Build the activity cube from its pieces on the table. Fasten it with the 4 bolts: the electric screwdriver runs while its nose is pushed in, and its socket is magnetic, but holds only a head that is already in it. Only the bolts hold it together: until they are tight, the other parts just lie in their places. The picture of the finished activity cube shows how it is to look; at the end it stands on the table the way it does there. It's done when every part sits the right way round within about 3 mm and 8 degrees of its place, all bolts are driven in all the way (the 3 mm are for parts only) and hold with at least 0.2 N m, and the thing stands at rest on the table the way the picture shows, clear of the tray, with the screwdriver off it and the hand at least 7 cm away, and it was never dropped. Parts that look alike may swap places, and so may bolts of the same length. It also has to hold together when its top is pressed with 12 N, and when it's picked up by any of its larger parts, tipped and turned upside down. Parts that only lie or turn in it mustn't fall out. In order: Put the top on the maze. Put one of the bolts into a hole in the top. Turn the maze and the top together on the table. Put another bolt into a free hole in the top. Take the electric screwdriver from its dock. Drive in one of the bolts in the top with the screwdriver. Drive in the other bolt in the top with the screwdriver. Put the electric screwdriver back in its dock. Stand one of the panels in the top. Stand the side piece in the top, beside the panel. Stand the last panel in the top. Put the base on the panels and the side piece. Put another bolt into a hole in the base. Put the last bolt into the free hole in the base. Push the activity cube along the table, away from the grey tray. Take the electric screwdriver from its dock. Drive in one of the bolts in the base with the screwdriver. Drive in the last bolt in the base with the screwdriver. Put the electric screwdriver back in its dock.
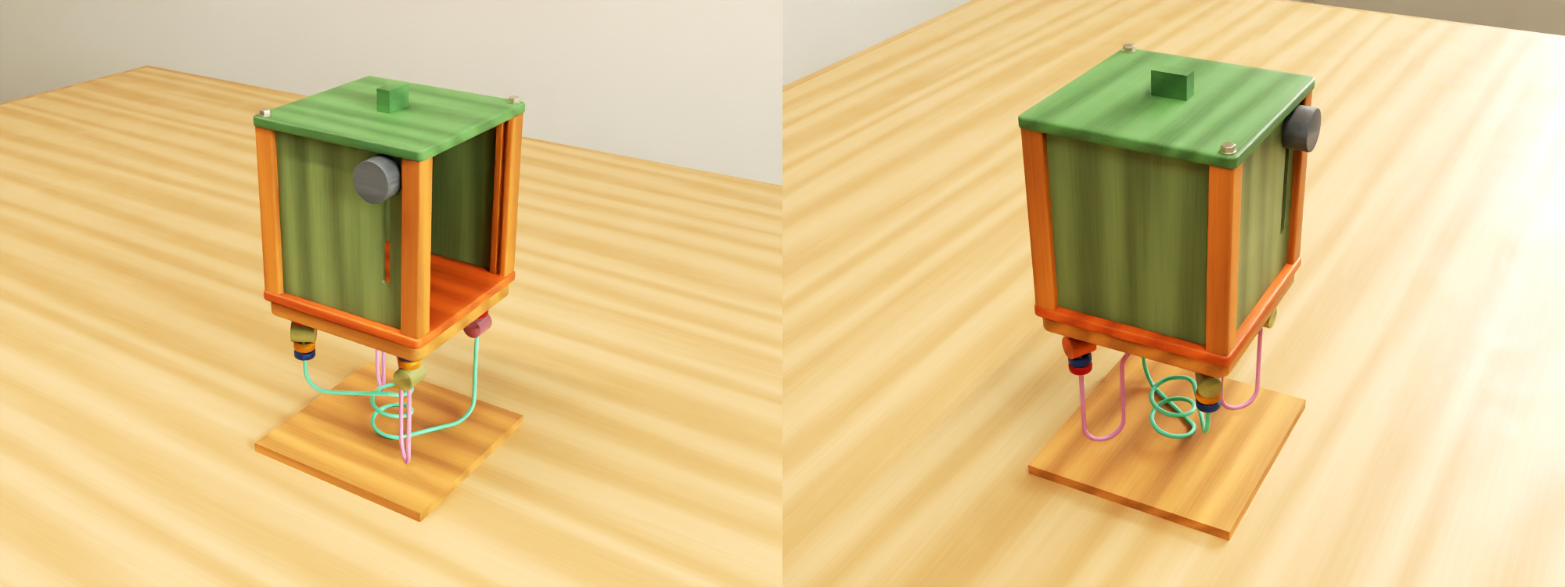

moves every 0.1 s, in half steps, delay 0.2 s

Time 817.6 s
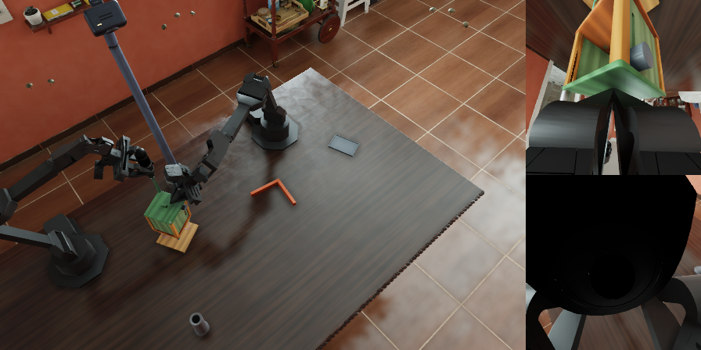C555 R405746434568572513516502401036 L414777418430565470537498407000

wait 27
R498524499
R500514503497500507500
R502504507496500505500
R504492508499500502500
R502482507501500498500
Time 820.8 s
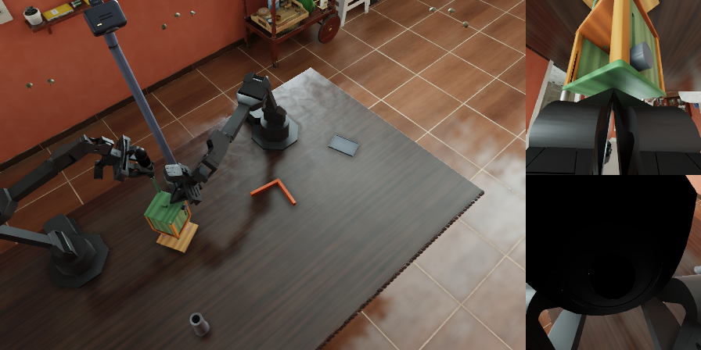C555 R406746434568572513516502401036 L414777418430565470537498407000

R503472505502500494500
R503466505503500493500
R503464505
R503458503
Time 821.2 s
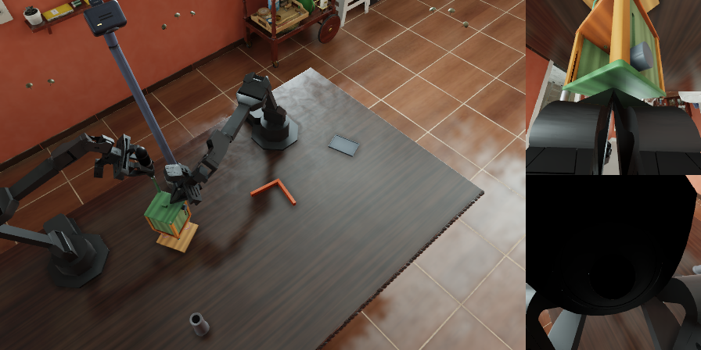C555 R406745434568573512516501401036 L414777418430565470537498407000

R503448503
R502438501
R502430501
R502438501
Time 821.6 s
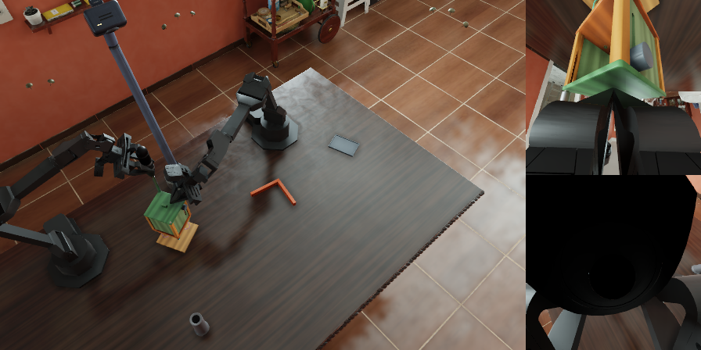C555 R406744434567573511515501401036 L414777418430565470537498407000

R503448503
R502456501
R502462501
hold
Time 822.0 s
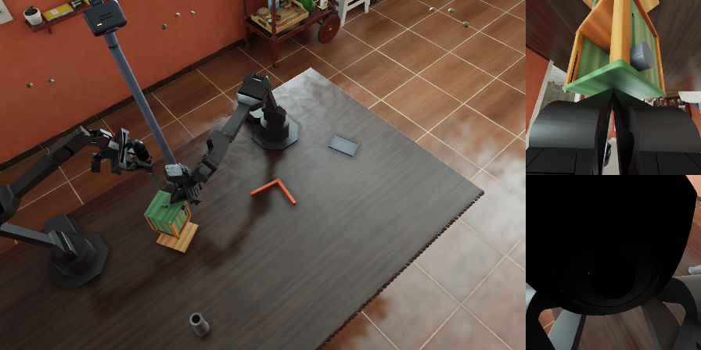C555 R406739435568572511515501401036 L414777418430565470537498407000

hold
hold
hold
hold
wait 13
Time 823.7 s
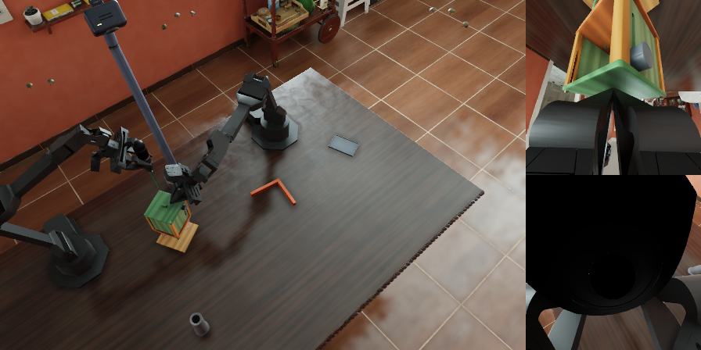C555 R406738435568572511515501401036 L414777418430565470537498407000

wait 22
R503470497 L503508503
R509466476506504492500 L503482500496500499500
R517458450508512491500 L504454498492498504500
R533452414509520489500 L514436496
R543448389507526488500 L524426496491496505500
R550450371506528489500 L547424502491496505500
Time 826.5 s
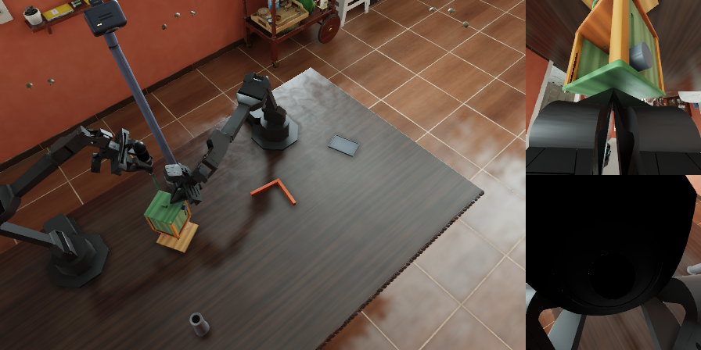C555 R408738430568573509511502401036 L415777418430565470538498407000

R554454363503528490500 L568430511491496505514
R557464366502528491500 L585438522492496504511
R562474372502528491500 L591440530495496503537
R567482379502526491500 L597430542495494503500
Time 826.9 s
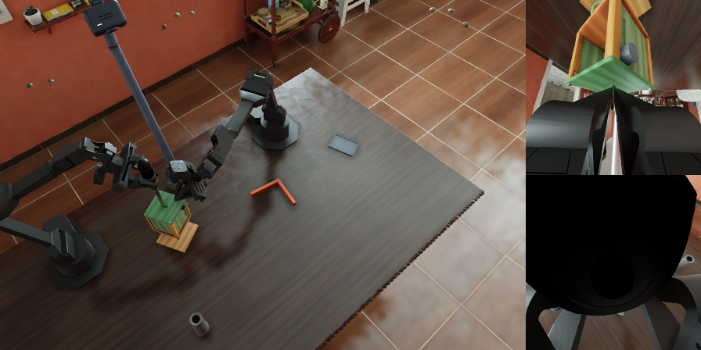C555 R417735409569572499496502400035 L423773419431565469539497408010

R571488383502524491500 L603420554495492503528
R573494381502524491500 L608426569493486502500
R572500378502524491500 L608438579492482504514
R568502375502526491500 L596458585493482502500
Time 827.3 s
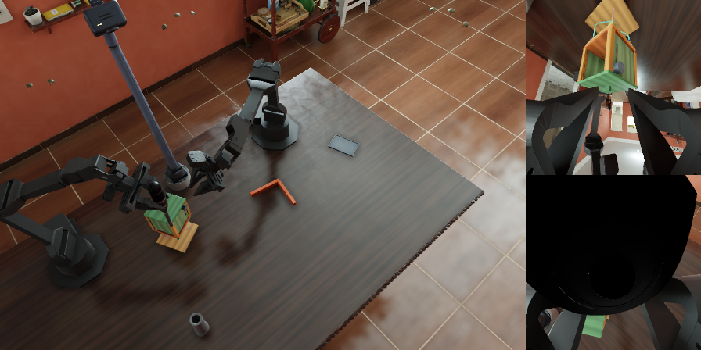C555 R426737393568573491484502401036 L436767424432565467542498409039

R563502371500524490500 L580474582493484502500
R553504368500524490500 L557482569
R545504364499524489500 L537484553495494503500
R538504361499524489500 L521484532495496503500
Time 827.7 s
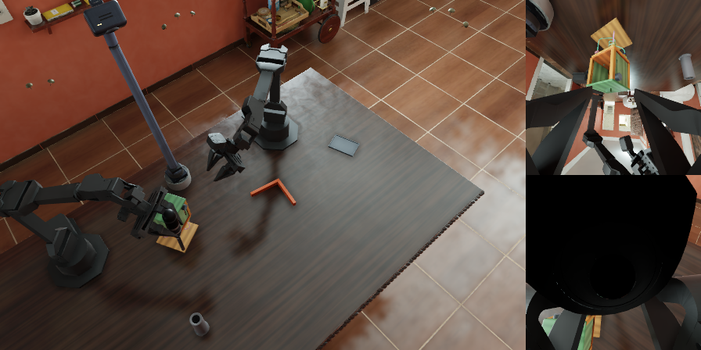C555 R436743374565574483471503404036 L450764437435565461550497413048

R532504361498524490500 L509482518495498503505
R523504360498524490500
R515506360498522490500 L502478504
R508504365496522489500 L503478503493498502497
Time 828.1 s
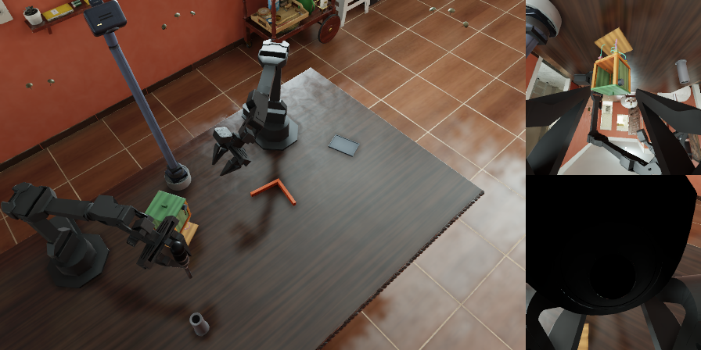C555 R442751350562574474457504410036 L453765442435565460551498414053

R504504377496520489500
R504514408498514490500 L502478501
R505524443498508493500
R507522475
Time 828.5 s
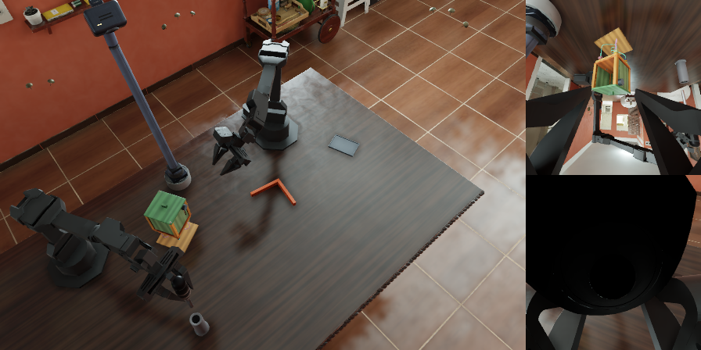C555 R443758331559574468448504415036 L454765442436565459551497414050

R505520494
R504506501
hold
hold
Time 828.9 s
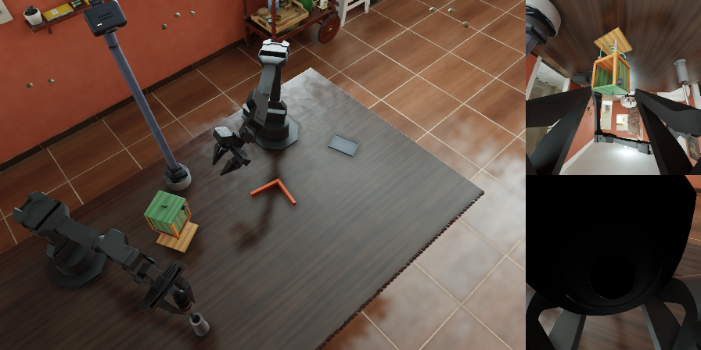C555 R443765328558574467446505416036 L454765442436565459552497414050

hold
hold
hold
hold
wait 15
